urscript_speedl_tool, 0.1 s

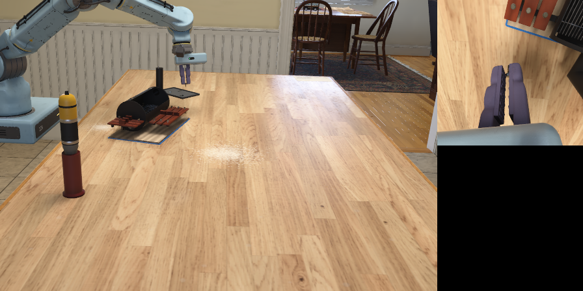R -101 367 1648, 11 96 -27, -97 5 -22, 6. Base. Camera 488, 1 34 94, 100 -3 0

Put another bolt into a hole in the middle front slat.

speedl(in_tool([0.195, 0.082, 0.028, -0.02, -0.44, 0.34]), a=5)
rq_move(242)
set_base([0.000, 0.000, 0.00])
